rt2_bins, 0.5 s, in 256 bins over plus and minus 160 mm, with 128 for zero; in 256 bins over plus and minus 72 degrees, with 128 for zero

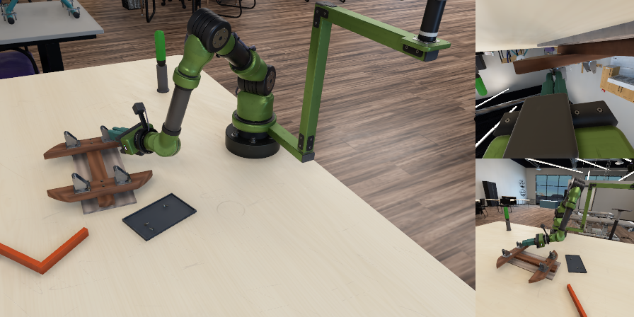R 385 -119 68, 39 -90 -22, 90 42 -12, 6. Camera 602 977 674, -42 -74 -54, -88 47 3

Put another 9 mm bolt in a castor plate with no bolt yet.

0 129 129 125 128 128 128 255
